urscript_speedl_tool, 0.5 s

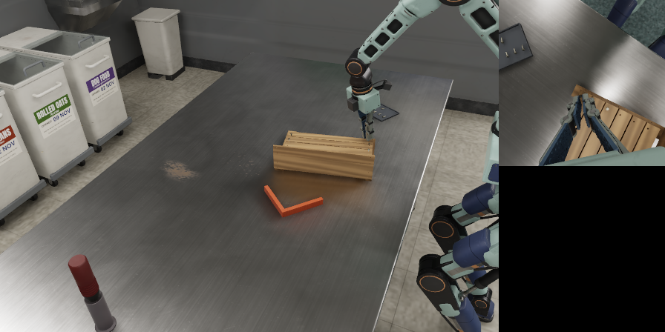R 354 810 1248, 21 97 9, 42 -1 -91, 6. Base. Camera 859, -4 59 80, 100 6 0

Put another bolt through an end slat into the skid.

speedl(in_tool([-0.003, -0.001, 0.011, 0.06, -0.03, 0.01]), a=5)
rq_move(255)
set_base([0.000, 0.000, 0.000])
